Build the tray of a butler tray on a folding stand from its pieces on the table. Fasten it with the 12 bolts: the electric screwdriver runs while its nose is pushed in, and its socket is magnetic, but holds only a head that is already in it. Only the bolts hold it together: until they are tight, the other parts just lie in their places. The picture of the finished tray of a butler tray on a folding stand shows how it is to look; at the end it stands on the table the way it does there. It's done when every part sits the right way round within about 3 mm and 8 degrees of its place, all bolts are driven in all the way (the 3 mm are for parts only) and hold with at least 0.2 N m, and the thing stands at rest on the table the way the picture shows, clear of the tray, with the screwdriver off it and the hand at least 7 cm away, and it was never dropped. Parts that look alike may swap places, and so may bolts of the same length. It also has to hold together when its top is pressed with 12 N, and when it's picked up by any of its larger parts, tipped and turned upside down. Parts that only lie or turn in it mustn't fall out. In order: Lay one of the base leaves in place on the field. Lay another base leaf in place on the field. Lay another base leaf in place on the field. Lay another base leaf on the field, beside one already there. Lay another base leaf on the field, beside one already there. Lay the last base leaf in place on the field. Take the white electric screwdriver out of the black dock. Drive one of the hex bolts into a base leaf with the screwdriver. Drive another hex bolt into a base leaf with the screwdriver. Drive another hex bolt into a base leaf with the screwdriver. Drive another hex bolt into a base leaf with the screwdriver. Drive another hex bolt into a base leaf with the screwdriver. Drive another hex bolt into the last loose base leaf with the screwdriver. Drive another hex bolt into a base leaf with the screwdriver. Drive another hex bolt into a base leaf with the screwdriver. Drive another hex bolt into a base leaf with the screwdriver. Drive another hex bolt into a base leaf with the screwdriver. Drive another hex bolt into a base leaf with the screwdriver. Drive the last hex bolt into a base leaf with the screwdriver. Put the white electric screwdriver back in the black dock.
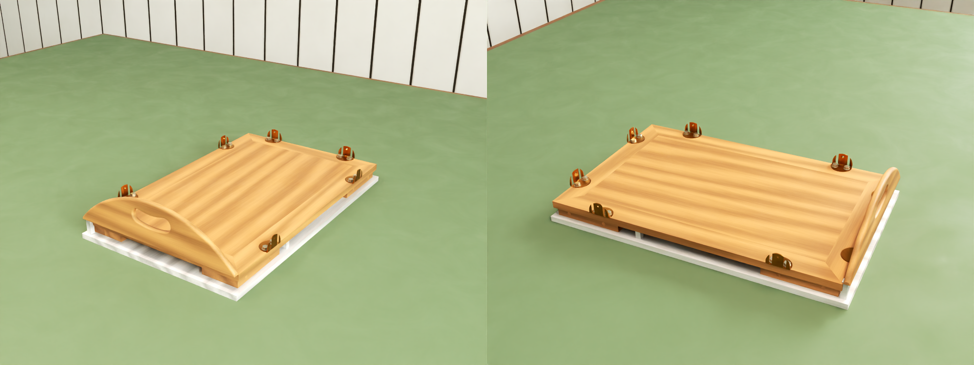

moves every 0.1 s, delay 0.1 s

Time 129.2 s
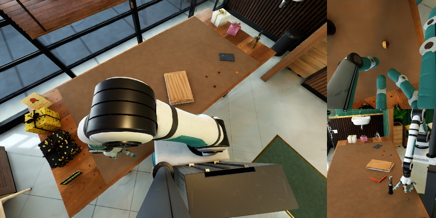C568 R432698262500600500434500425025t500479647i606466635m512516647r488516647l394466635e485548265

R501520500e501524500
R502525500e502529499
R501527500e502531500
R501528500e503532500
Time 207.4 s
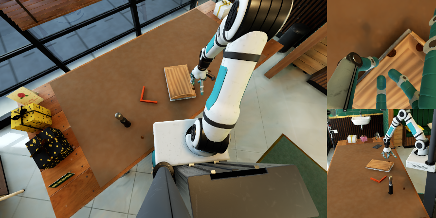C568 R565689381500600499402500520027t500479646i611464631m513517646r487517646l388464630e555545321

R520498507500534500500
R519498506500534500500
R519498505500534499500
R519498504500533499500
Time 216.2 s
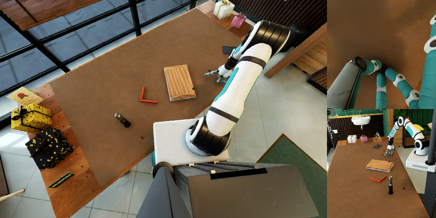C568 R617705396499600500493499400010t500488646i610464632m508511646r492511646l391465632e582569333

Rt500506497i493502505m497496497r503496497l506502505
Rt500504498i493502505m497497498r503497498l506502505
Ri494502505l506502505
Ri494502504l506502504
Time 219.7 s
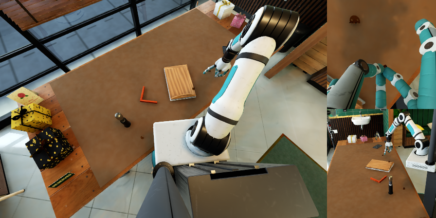C568 R597688397500600500525500403001t500494644i589471645m507507644r494507645l411471645e571556328

R451498502500477500500
R451499503500477500500
R451498504500477501500
R451500503500476501500
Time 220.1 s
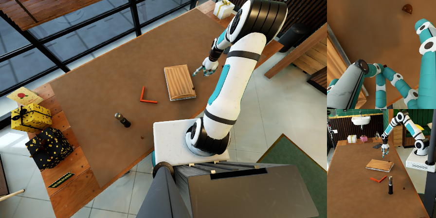C568 R578688398500600500554499416001t500494643i589471645m507507644r494507645l411471645e560553329

R451501503500477501500
R452499503500477500500
R454497504500477500500
R455498505500477501500
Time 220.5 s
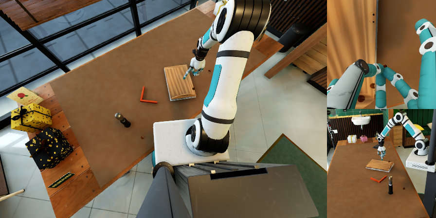C568 R557688400501600499580499440001t500494643i589471645m507507644r494507645l411471645e550552330

R455499507500477501500
R454500508500477501500
R452499508500477501500
R452499507500477501500
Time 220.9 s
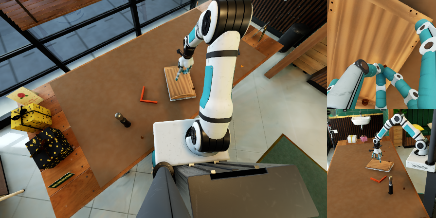C568 R536688404500600499596499471001t500494643i589471645m507507644r494507645l411471645e541554331

R454499507500477500500
R458500506500479500500
R461501505500480501500
R468503504501484501500
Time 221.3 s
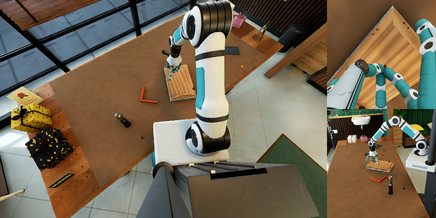C568 R517688407501600499600499504001t500494643i589471645m507507644r494507645l411471645e532557333

R477505503501489501500
R487507502500494501500
R495508500
R500506499
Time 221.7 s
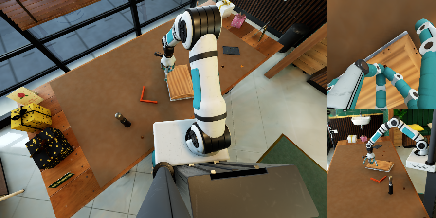C568 R510692408500600499599500515001t500494643i589471645m507507644r494507645l411471645e528560335

R501501499
hold
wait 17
R499501502500499501500
R496505506500499503500
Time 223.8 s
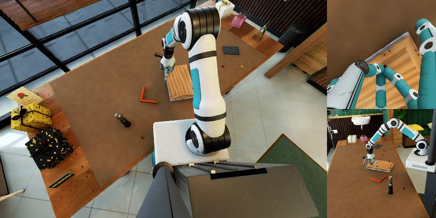C568 R510692408500600500599500515001t500494643i589471645m507507644r494507645l411471645e528561335

R494508509499499505500
R494510509499498506500
R496509507500499505500
R498508504500500503500
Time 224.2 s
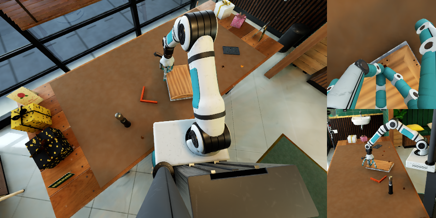C568 R507696412493600498598507517001t500494643i589471645m507507644r494507645l411471645e529566339

R499506502500499502500
R500505500
R501502499
R502501498
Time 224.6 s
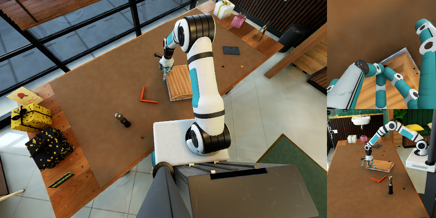C568 R506699413491600498598510518000t500494644i589471645m506506644r494507644l411471645e529568340

hold
R503500500
R503500500500500499500
R503499499500500498500
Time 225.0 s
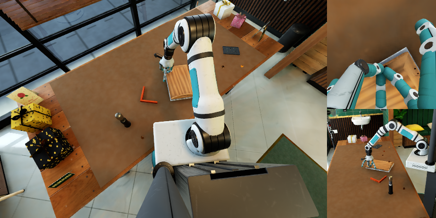C568 R507699413491600498598509518000t500493644i589471645m506506644r494506644l411471645e529568341

R502500499501500495500
R501501499501500492500r503498498
R500501499501500494500t500501499m499499499r501499499
Rt500499500m500501500r500501500
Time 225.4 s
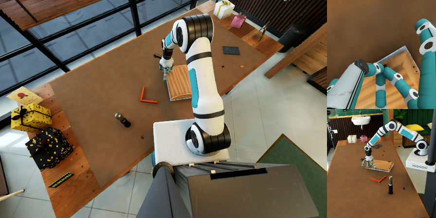C568 R507699413499600499598501518001t500493644i589471645m507506644r493506644l411471645e527568340

Rr500501500
R502500499m501501500r500501500
Rt500499500m501501500r500501500
Rt500498500m501502500r499502500
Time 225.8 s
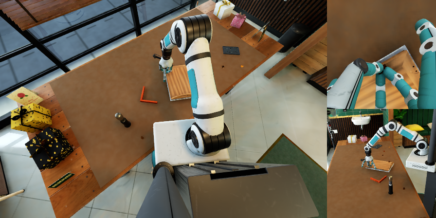C568 R507700413500600499598500518004t500491644i589471645m508507644r493507644l411471645e526568340

Rt500493500i504499498m502505500r497505500l496499498
R501499499t500491501i514496492m502506501r497506501l486496492
Rt500493502i516495491m502506502r497506502l484495491
Ri513496492m502504502l485495490
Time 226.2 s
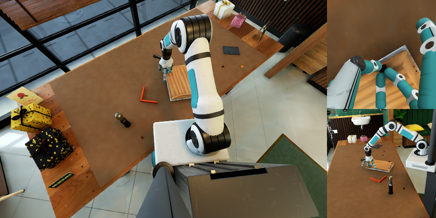C568 R507700413500600499598500518015t500484645i597469641m509512645r490511645l403469641e526568340

Ri511496492r499503501l489496492
Rt500499501i508497493m501502501l492497493
hold
Ri503499497
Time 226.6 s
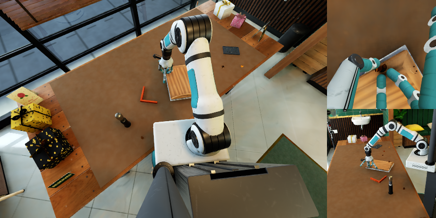C568 R507700413500600499598500518021t500481646i610464631m511515646r489515646l389464631e526568340

Ri504499496l497499497
Ri504499496
hold
R501497499t500498500m501502500r499502501
R501491499i504499496
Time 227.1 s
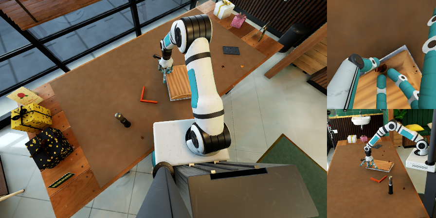C568 R507699413500600499598500518023t500481647i610464632m511516647r489515646l389464631e526568340

R502486497
R506486493r499501500
R509489489
R510490489i503499497
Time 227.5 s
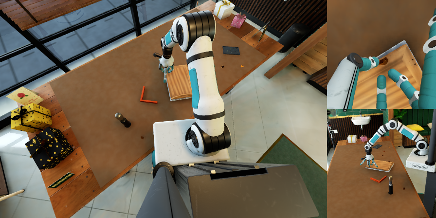C568 R510694410500600499598500518026t500479647i611464631m512517646r488517647l389464631e528563337

R508492491
hold
hold
hold
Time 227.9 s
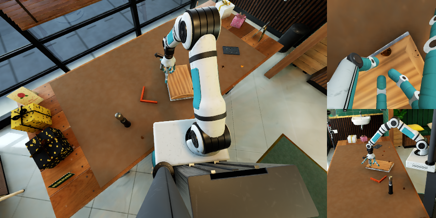C568 R511693409500600499598500518026t500479647i612464630m512517646r488517647l389464631e529561335

R501498499
hold
hold
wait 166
R504496500500498500500
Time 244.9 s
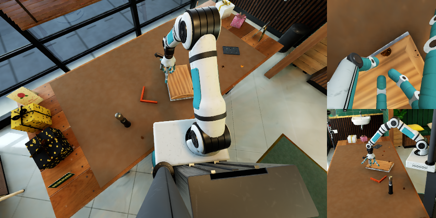C568 R511692408500600499598500518026t500479647i612464630m512517646r488517647l389464631e529560335

R510491501500493500500
R518489503500485500500
R525491505500475500500
R528495507500469500500
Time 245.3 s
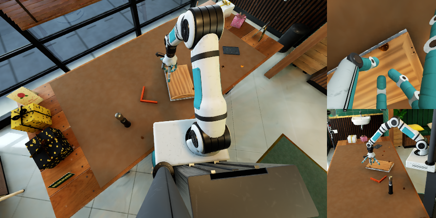C568 R518689410500600499592500540026t500479647i612464630m512517646r488517647l389464631e532559335

R529498509500467500500
R529499510500467500500
R528500511500467500500
R527500510500467500500
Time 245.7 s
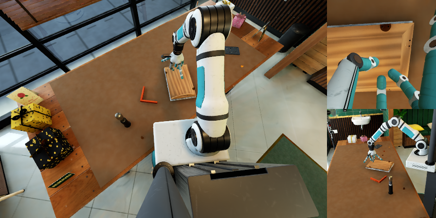C568 R529689414500600499566501575026t500479647i612464630m512517646r488517647l389464631e538560337

R527500509500467500500
R526500509501467500500
R526500509501467500500
R525499508500467499500
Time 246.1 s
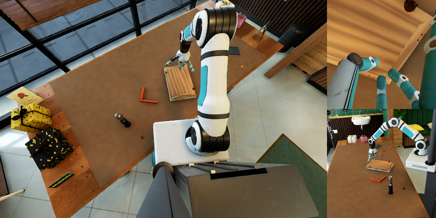C568 R541689419500600500515501599026t500479647i612464630m512517646r488517647l389464631e543563339

R523498508500467499500
R522499508500467500500
R521500507500467500500
R521500506500467500500
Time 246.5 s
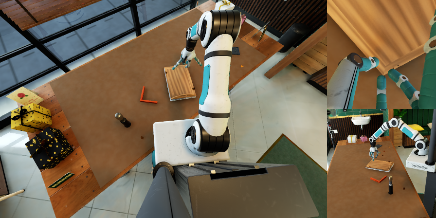C568 R550689422500600499472501596026t500479647i612464630m512517646r488517647l389464631e548566341

R521500504500467500500
R521500504501467500500
R520499504501467500500
R520499503500467500500
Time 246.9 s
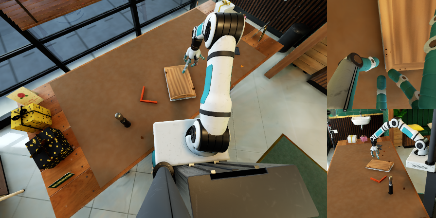C568 R560689425500600500424500566026t500479647i612464630m512517646r488517647l389464631e552568342

R520500503500467500500
R519501502500467500500
R520501502500467500500
R520500501500467500500
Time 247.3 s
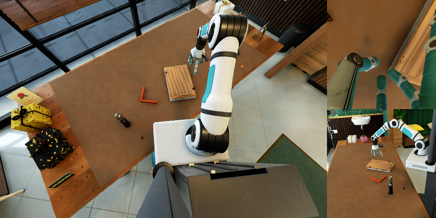C568 R568690426500600499402500521026t500479647i612464630m512517646r488517647l389464631e556570343

R521500499501468500500
R521501497501468500500
R521502497500467499500
R522502498500467499500
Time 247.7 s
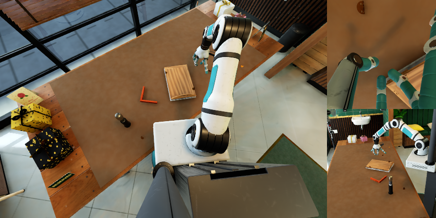C568 R577691426500600500404500471026t500479647i612464630m512517646r488517647l389464631e560571342

R523503497500467500500
R525504496500467500500
R524504496500467500500
R523505496500469500500
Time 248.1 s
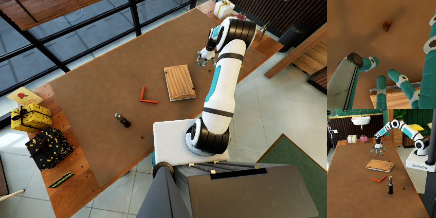C568 R588693424500600499430499429026t500479647i612464630m512517646r488517647l389464631e565574342

R521507496500474500500
R516509497501482500500
R507510497
R502508498
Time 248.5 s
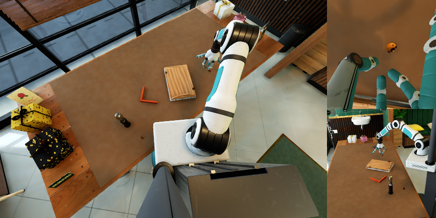C568 R594696424500600500452500412026t500479647i612464630m512517646r488517647l389464631e569577343

R500503499
hold
hold
hold
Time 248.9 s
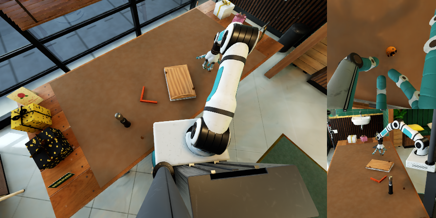C568 R594698423500600500452500412026t500479647i612464630m512517646r488517647l389464631e569577343

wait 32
R500499499500501500500
R500499498500507500500
R501500498500514500500
R501500499500518500500
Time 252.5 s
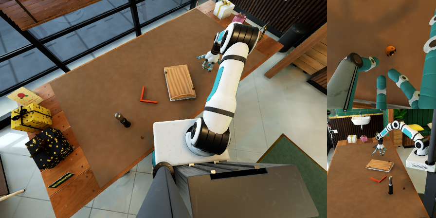C568 R595698423500600500440500420026t500479647i612464630m512517646r488517647l389464631e569577343

R501500499500519500500
R501499499500518500500
R501499499500518500500
R501500499500518500500
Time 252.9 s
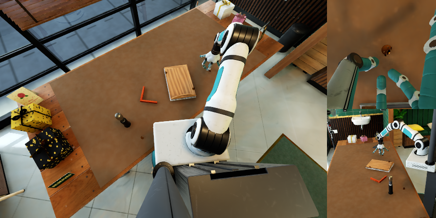C568 R595698423500600500422500438026t500479647i612464630m512517646r488517647l389464631e569578343

R501501498500518500500
R501500498500518500500
R501499498500518500500
R501499499500518500500
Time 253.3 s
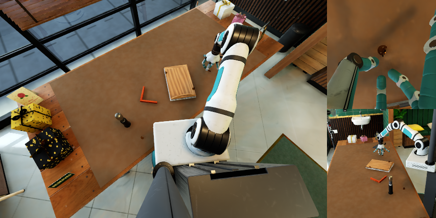C568 R596699423500600499408499461026t500479647i612464630m512517646r488517647l389464631e570578343

R501500499500518500500
R501500498500518500500
R501499498500518500500
R501499498500518500500
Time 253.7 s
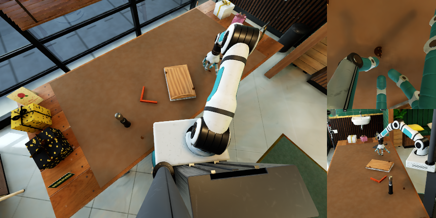C568 R596699422500600499401499488026t500479647i612464630m512517646r488517647l389464631e570578343

R502500498500518500500
R502500499500518500500
R502500499500518500500
R502500498500518500500
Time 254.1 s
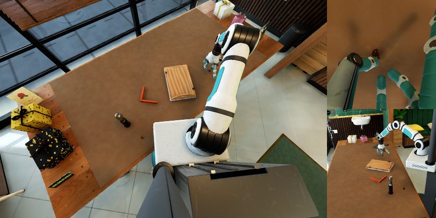C568 R597699422499600499401500516026t500479647i612464630m512517646r488517647l389464631e570578343

R502500498500518500500
R501500498500518500500
R501500498500518500500
R501500498500518500500
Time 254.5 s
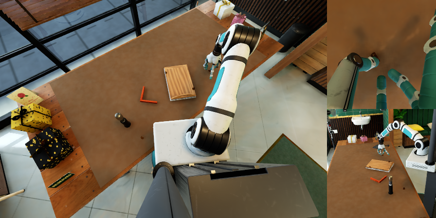C568 R598700422499600499410500543026t500479647i612464630m512517646r488517647l389464631e571578343

R501500498500518500500
R501500498500518499500
R501500498500518499500
R501500499500518500500
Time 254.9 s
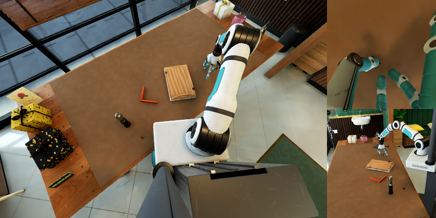C568 R598700421500600499425501566026t500479647i612464630m512517646r488517647l389464631e571578343

R501500499500518500500
R502500498501518500500
R502499498501518500500
R502499499500519500500
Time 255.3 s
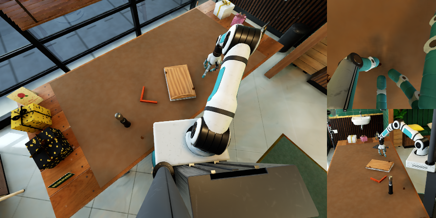C568 R599701421500600500446500584026t500479647i612464630m512517646r488517647l389464631e571578343

R501500499500518500500
R501500498500518500500
R501500498500518500500
R501500498500518500500
